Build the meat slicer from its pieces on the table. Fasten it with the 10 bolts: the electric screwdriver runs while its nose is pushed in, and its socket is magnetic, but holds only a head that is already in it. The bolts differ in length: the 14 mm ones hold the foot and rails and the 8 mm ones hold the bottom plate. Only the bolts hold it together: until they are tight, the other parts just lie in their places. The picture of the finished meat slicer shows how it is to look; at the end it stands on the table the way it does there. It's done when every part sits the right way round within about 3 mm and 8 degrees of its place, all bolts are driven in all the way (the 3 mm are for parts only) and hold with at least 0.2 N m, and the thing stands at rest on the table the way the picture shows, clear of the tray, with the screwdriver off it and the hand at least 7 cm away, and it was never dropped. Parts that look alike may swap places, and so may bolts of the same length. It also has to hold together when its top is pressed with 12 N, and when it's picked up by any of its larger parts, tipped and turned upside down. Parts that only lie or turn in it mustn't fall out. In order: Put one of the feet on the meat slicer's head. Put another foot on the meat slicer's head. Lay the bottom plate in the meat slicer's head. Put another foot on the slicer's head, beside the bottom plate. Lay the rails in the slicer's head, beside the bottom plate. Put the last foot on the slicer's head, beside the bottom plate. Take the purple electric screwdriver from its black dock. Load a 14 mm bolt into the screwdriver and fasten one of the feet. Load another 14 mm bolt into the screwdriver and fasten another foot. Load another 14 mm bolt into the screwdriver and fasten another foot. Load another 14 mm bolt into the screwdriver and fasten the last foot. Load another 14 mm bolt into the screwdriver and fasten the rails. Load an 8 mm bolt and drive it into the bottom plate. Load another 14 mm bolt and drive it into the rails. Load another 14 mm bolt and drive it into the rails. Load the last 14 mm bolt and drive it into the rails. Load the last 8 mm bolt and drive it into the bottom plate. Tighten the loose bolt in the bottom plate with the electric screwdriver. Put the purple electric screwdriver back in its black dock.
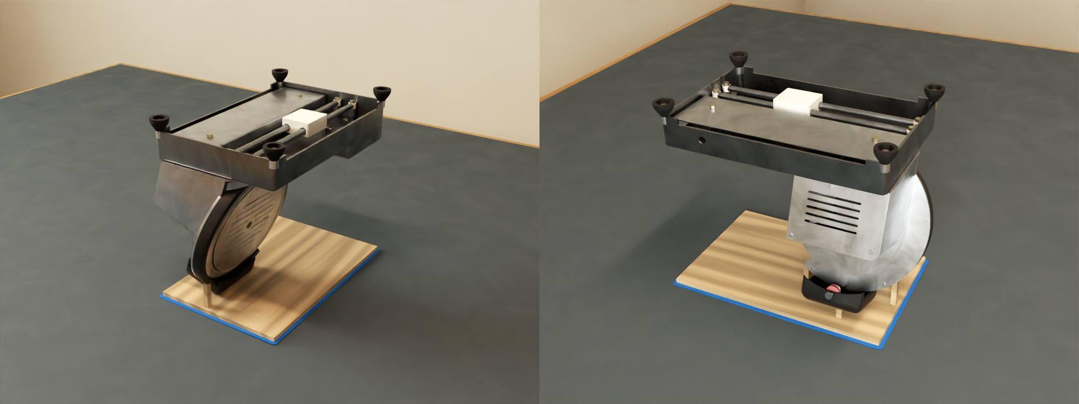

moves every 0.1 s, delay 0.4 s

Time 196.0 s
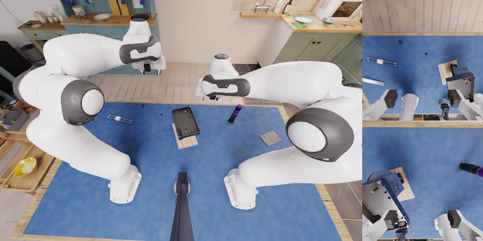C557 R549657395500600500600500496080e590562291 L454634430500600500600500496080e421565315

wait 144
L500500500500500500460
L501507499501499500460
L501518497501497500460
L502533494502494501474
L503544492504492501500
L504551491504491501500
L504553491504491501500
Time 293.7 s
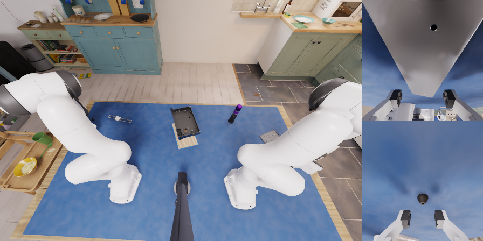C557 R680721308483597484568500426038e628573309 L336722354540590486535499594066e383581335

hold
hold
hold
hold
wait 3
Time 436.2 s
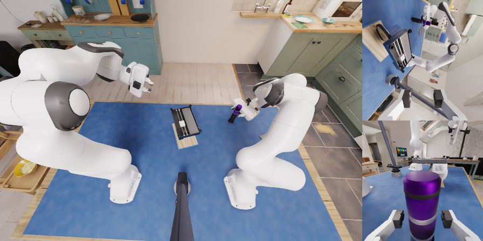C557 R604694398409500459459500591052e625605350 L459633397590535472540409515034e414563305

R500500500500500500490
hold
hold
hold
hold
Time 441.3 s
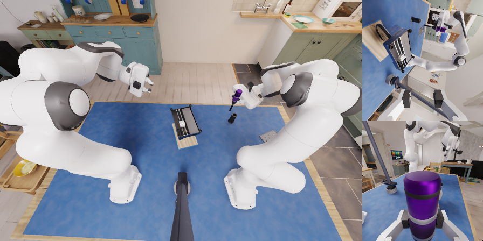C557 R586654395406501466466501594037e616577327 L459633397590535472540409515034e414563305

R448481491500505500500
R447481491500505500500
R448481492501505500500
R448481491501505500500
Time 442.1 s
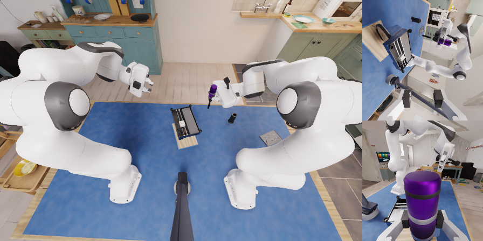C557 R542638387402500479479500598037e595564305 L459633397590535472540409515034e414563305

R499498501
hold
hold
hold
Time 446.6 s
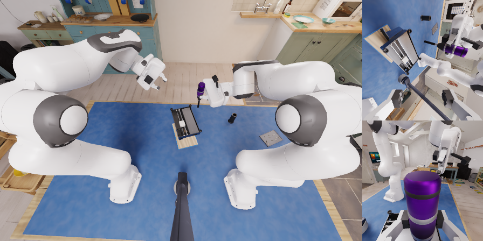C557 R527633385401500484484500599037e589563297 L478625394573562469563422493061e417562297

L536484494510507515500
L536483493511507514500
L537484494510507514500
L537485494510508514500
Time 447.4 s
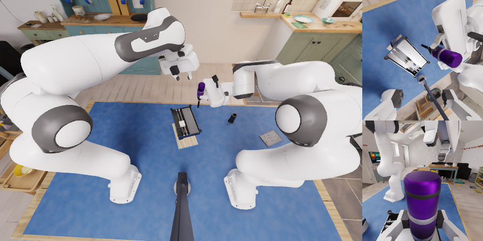C557 R527633385401501484484500599037e589563297 L508611389533592481583462459061e424563299

L524516496508506511500
L512521498505504507500
L504518499
L500510501501500501500
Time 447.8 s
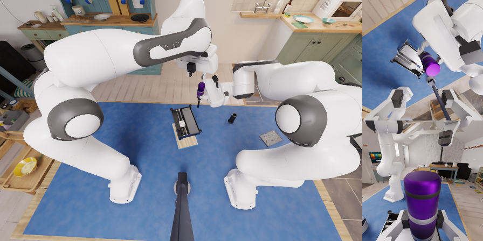C557 R527633385401501484484500599037e589563297 L524606386512599492583486446061e430565309

hold
hold
hold
hold
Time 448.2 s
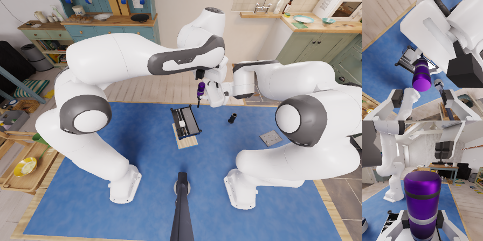C557 R527633385401500484484500599037e589563297 L530613385500600500580500441061e434567314

hold
hold
hold
hold
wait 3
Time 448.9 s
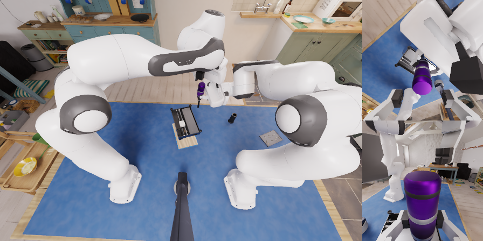C557 R527633385401500484484500599037e589563297 L530614385500600500581500441061e434567314

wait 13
L500502500
L499511500
L499521500
L500524500
L500521500
L500516500
L500511500500500499460
L500505500500500499460
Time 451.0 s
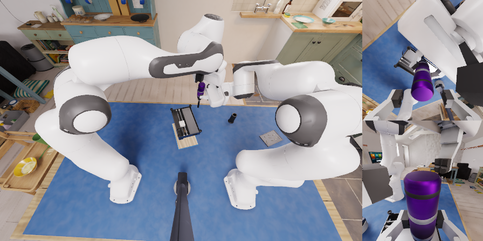C557 R527633385401500484484500599037e589563297 L530618385500600500581500441061e434567313

L499503500500500500460
L498502501500500501460
L500501500500500500462
hold
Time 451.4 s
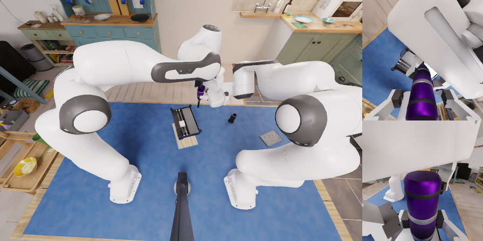C557 R527633385401500484484500599037e590563297 L530625385500600500581500441061e434567313

hold
hold
hold
hold
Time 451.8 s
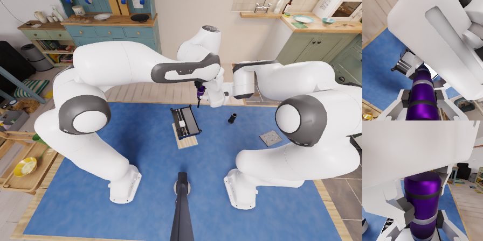C557 R527633385401501484484500599037e589563297 L530626385500600501581500441037e434567313

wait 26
R500500500500500500525
hold
hold
hold
L500498500500500500500
hold
R503500500
R511500502
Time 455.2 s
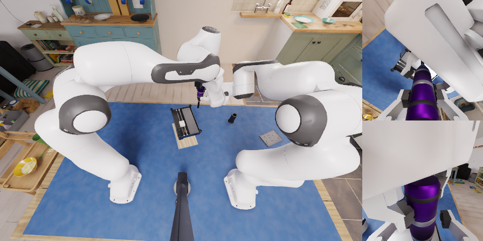C557 R527633385401500484484500599061e589563297 L530626385500600500581500441037e434567313

R520500503
R526500504
R527500505
R525500505
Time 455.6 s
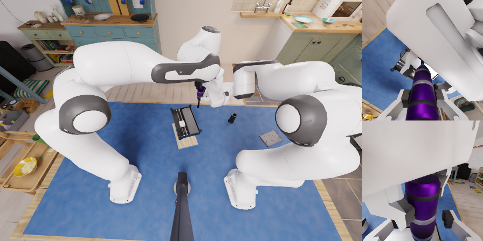C557 R528633385401500484484500599062e589563297 L530626385500600500581500441037e434567313

R518500503
R509500501
R502500500
hold
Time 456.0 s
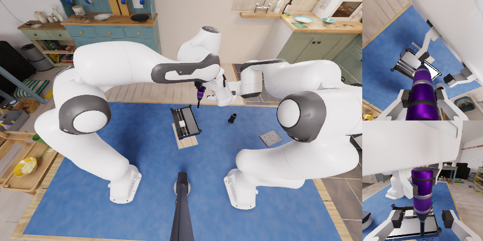C557 R538633387401501484484500599062e591563298 L530626385500600500581500441037e434567313

hold
hold
hold
hold
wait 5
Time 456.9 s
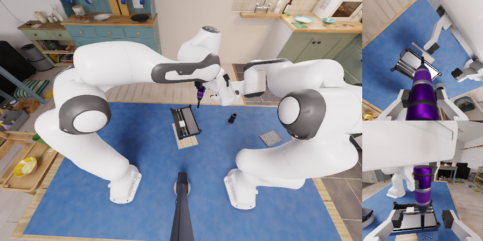C557 R542633387401500484484500599062e593563299 L530626385500600500581500441037e434567313

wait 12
R501501500500501499460
R508504499498503498460
R517509498495506496460
R528515497492509493461
R534519496490511491500
R537520496489512490500
R537521496489512490500
R538521496489512490500
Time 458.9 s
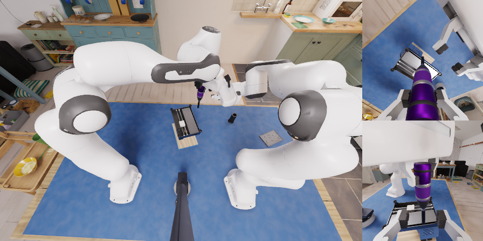C557 R545635387401503488488504599036e592563297 L530626385500600500581500441037e434567313

R538521496489513490500
R537520495489513490500
R537521495489512490500
R538521495489512490500
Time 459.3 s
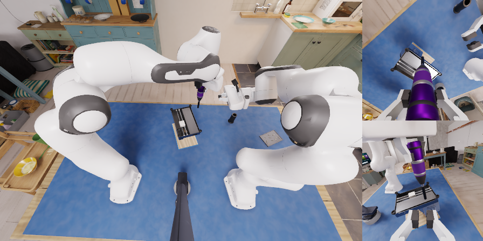C557 R560643385401515503506519598011e592562290 L530626385500600500581500441037e434567313

R538521496489512489500
R538521496489512489500
R538521496489512489500
R538521495489512490500
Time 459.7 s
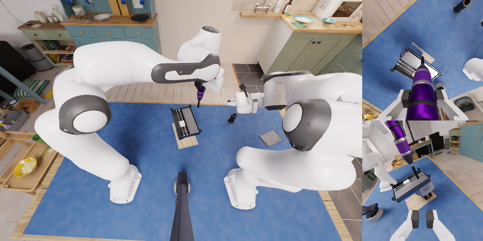C557 R576651383406530518527532591011e590562286 L530626385500600500581500441037e434567313

R538521495489512490500
R538521495489513490500
R538521495489513489500
R538521495489512489500
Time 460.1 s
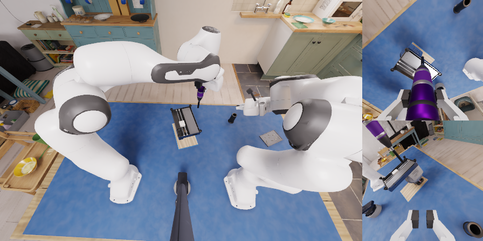C557 R592660381416547527548541578011e590562284 L530626385500600500581500441037e434567313

R538521495489512490500
R539521495489512490500
R539521495489512489500
R538521496489512489500
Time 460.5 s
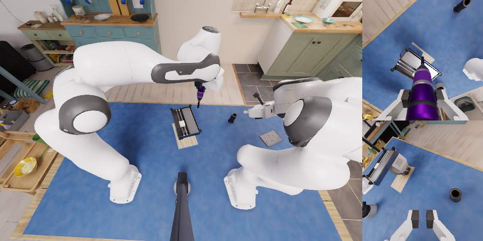C557 R608669379429562533567544560011e591562285 L530626385500600500581500441037e434567313

R538521495489513490500
R538522495488513490500
R539521495488512489500
R538521495489512489500
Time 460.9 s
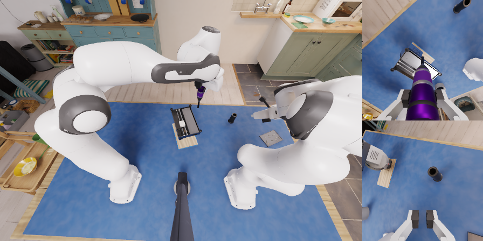C557 R624678376445576533582541540011e594562289 L530626385500600500581500441037e434567313

R539521494489512489500 L502498500
R538521494489512490500 L510497500500498500500
R538521495489512490500 L519495499500496500500
R539521495489513490500 L531492499500494501500
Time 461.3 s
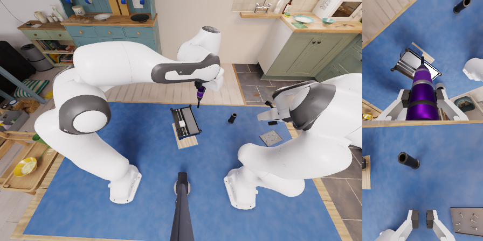C557 R640686374462588528592534518011e600563295 L530626385500600500581500441037e434567313

R539521495489513489500 L540490499500493500500
R538521494489512490500 L539495498500493500500
R536520495489511490500 L532501499500494500500
R530516495491509492500 L519509499500496500500
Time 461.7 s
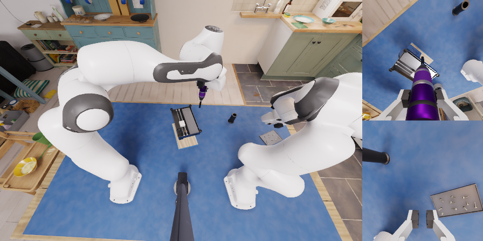C557 R657695371479596519597522497011e608565302 L534625385500600500582500443037e436568316

R521512497494507494500 L508513500500498500500
R512506499 L501509500
R504502500499501498500
hold
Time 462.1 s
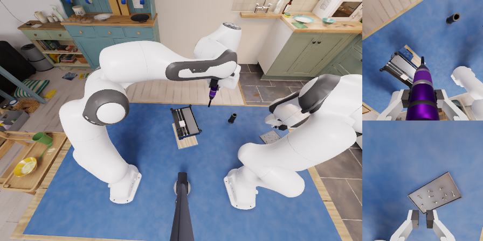C557 R673703369495600505597506476011e618569310 L549623384499600500588501452037e445575325

L500498500
Re487501513 Le504498493
hold
hold
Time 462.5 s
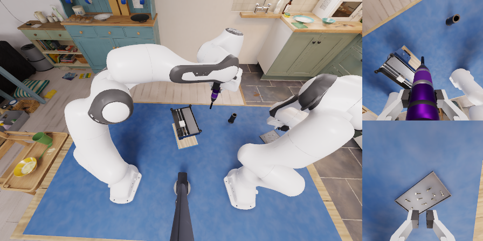C557 R679706368501600500595499470011e621571313 L551628384499600500589501454037e446576326

R501500500 L500499500
hold
L500499500
hold
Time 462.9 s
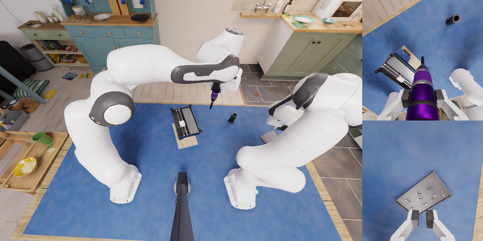C557 R678706368501600500596499470011e617572316 L551627384499600500589501454037e447576324

hold
hold
hold
hold
hold
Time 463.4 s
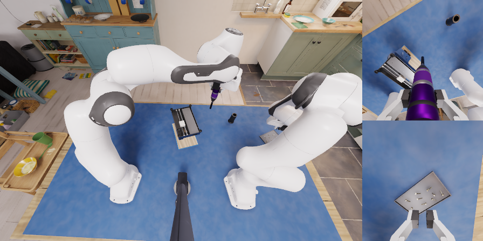C557 R678706368501600500595499470011e617572316 L551627384499600500589501454037e447576324

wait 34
R500500500500501500489
R501502500500505500500
R502505499500509500500
R504508499500514501500
R505509499500517501500
R505510498500518500500
R505510499500518500500
R506510499500519500500
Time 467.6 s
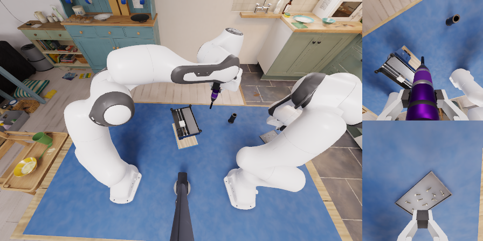C557 R679707368501600500592499462000e618572317 L551627384499600500589501454037e447576324

R506510499500519500500
R505510498500519500500
R504510499500519500514
R504510499500519500512
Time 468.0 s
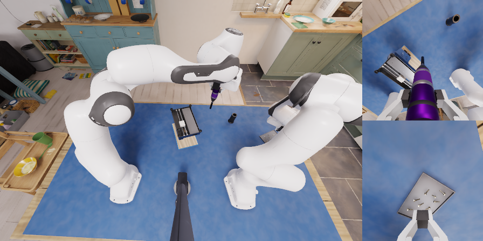C557 R681712367500600500579500439000e619575321 L551627384499600500589501454037e447576324

R503511499500518500500
R503511499500518500500
R502511500500517500500
R502512500500512500500
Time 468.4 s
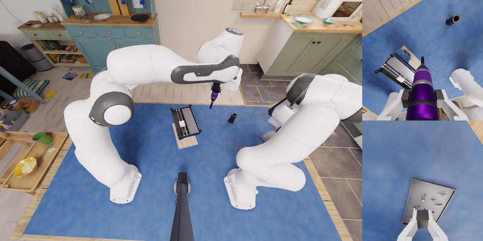C557 R683716367500600500558500419002e621577325 L551627384499600500589501454037e447576324

R500513500500506500500
R500508499
hold
hold
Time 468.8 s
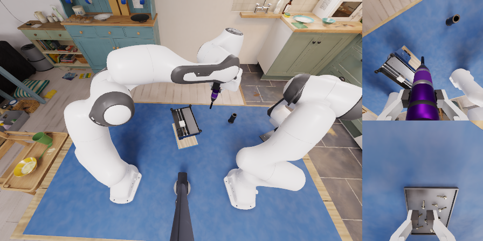C557 R684720367499600500536500407012e622581329 L551627384499600500589501454037e447576324

hold
hold
hold
hold
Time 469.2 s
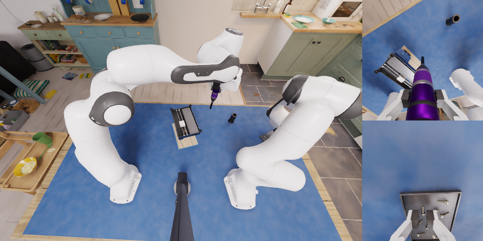C557 R684723366499600500533500406012e624583331 L551627384499600500589501454037e447576324

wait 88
R500502500500502500500
R500504500500504500500
R500506499500504500500
R500506500
R500504500
R500502501
R500501500
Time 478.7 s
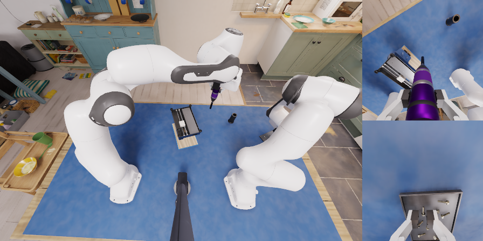C557 R684724366499600500530500405012e624583331 L551627384499600500589501454037e447576324

R500502500
hold
hold
hold
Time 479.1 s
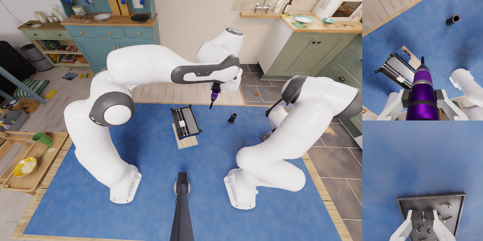C557 R684725367499600500529500404012e625584332 L551627384499600500589501454037e447576324

hold
hold
hold
hold
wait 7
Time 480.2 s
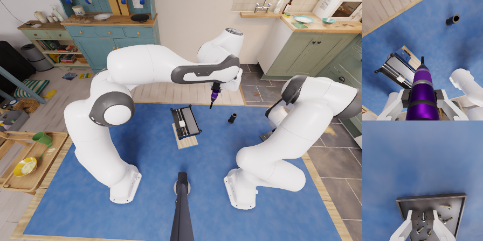C557 R684726367499600500529500404012e625585333 L551627384499600500589501454037e447576324

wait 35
R500500500500500500494
hold
hold
hold
hold
hold
hold
hold
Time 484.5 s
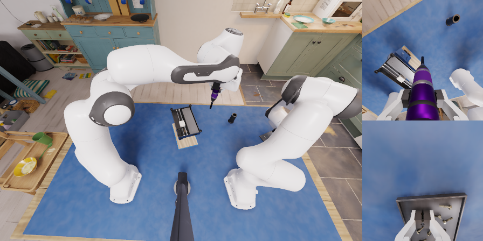C557 R684726367499600500529500404002e625585333 L551627384499600500589501454037e447576324

hold
hold
hold
hold
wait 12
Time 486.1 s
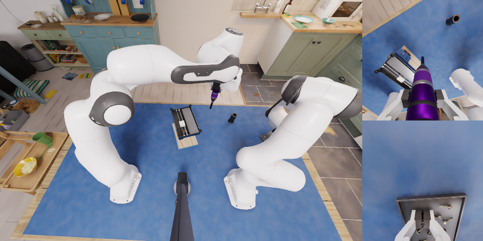C557 R684726367499600500529500404002e625585333 L551627384499600500589501454037e447576324

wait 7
R499494500
R498484500500500502500
R489473502500502506500
R475467503499503511500
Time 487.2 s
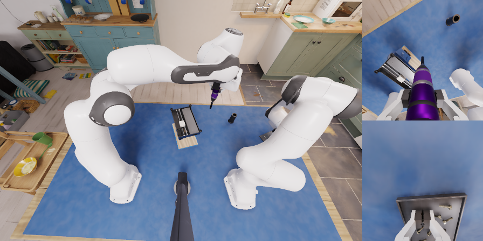C557 R684726367499600500529500404002e625585333 L551627384499600500589501454037e447576324

R461467504499504515500
R453471505499505517500
R448476506499505518500
R446479507499504518500
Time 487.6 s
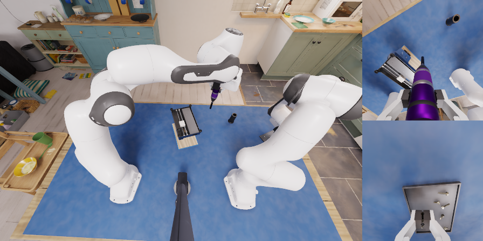C557 R681718367494600500527502404002e622581329 L551627384499600500589501454037e447576324

R445480507499504519500
R445482507499504519500
R445483507499504518500
R444483507499504518500
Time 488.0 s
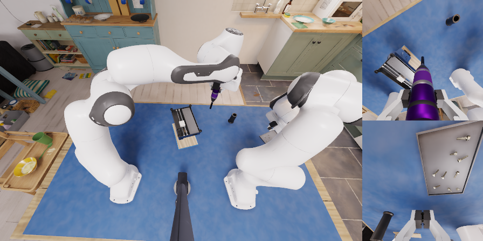C557 R662707369471596500520506402002e615572319 L551627384499600500589501454037e447576324

R444482507499505519500
R444483506499505519500
R445483507499504518500
R445483507500504518500
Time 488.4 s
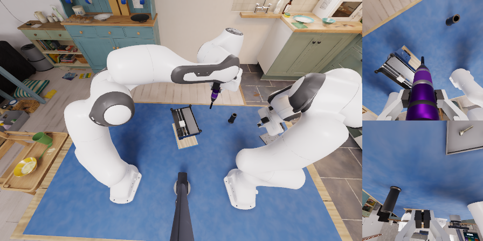C557 R639700372449586502512509401003e611568312 L551627384499600500589501454037e447576324

R445483507500505518500
R445482507499505519500
R445482507499504519500
R445483507500504518500
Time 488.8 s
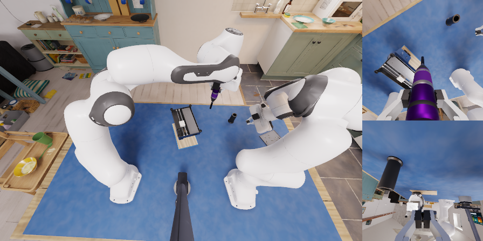C557 R616693375430571505503509400003e607566308 L551627384499600500589501454037e447576324

R446483507500505518500
R445482507499505518500
R446483507499505518500
R445483508500505518500
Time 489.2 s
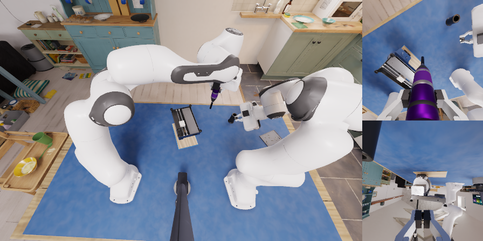C557 R594686377415551509494508400003e604565306 L551627384499600500589501454037e447576324

R448484507500505518500
R450485507499504517500
R460487507499503513500
R472490505500502508500
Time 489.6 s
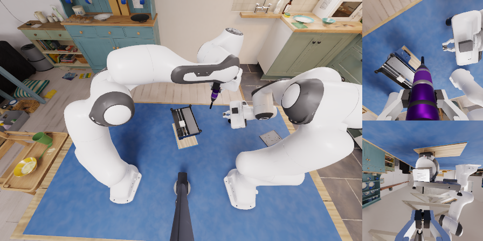C557 R571678381406529515486504401003e600565306 L551627384499600500589501454037e447576324

R486493503500502504500
R494497501500501502500
hold
hold
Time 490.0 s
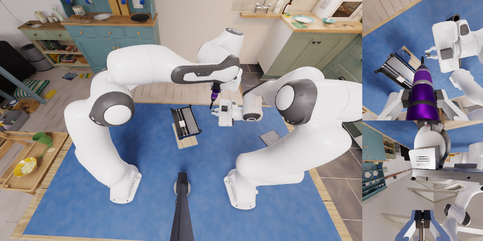C557 R553672383402510520480500402003e597566309 L551627384499600500589501454037e447576324

hold
hold
hold
hold
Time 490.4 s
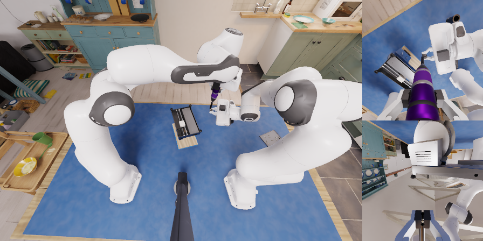C557 R550671384402507521479500402003e596566309 L551627384499600500589501454037e447576324

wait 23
L500500498501500500500
L501502497
L501502498
L500502500
hold
L500502500
L500503500
